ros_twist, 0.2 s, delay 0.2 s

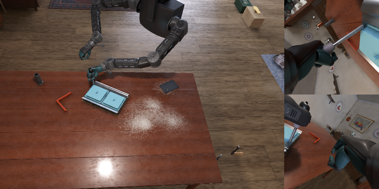R 620 -260 146, 42 0 -91, 91 0 42, 3, tips 17 34 107, 18 60 108, 7 43 74, -10 41 66. L 745 -44 172, 90 43 -6, -43 90 5, 0, tips 36 -62 103, 19 -34 72, 6 -33 71, -9 -30 65. Base. Camera 1326 870 1419, -49 -34 -80, -66 75 8

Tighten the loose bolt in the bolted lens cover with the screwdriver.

right_twist: {linear: {x: 0.000, y: 0.000, z: 0.000}, angular: {x: 0.00, y: 0.00, z: 0.00}}
right_gripper: {position: 0.002}
right_thumb: {thumb_x: 0.000, thumb_y: 0.000, thumb_z: 0.000}
right_index: {index_x: 0.000, index_y: 0.000, index_z: 0.000}
right_middle: {middle_x: 0.000, middle_y: 0.000, middle_z: 0.000}
right_ring: {ring_x: 0.000, ring_y: 0.000, ring_z: 0.000}
left_twist: {linear: {x: 0.000, y: 0.000, z: 0.000}, angular: {x: 0.00, y: 0.00, z: 0.00}}
left_gripper: {position: 0.000}
left_thumb: {thumb_x: 0.000, thumb_y: 0.000, thumb_z: 0.000}
left_index: {index_x: 0.000, index_y: 0.000, index_z: 0.000}
left_middle: {middle_x: -0.005, middle_y: -0.002, middle_z: -0.001}
left_ring: {ring_x: 0.000, ring_y: 0.000, ring_z: 0.000}
cmd_vel: {linear: {x: 0.000, y: 0.000}, angular: {z: 0.00}}
